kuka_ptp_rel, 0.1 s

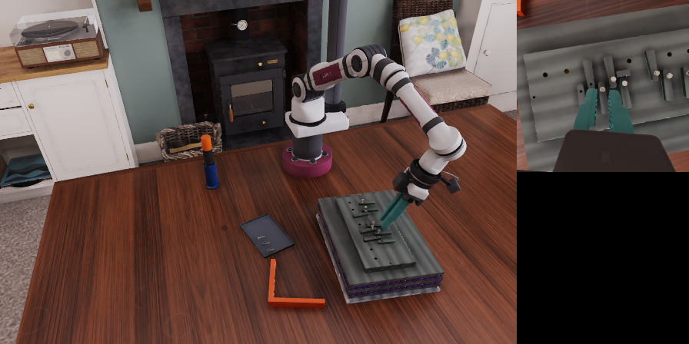R joints -14 51 65 -48 94 103, 466 34 895, -15 -37 -92, -93 37 0, 12. Camera 1127 -416 1604, -79 17 -59, 25 97 -5

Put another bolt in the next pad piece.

PTP_REL {A1 0.52, A2 -0.03, A3 -0.24, A4 0.29, A5 0.58, A6 -1.21}
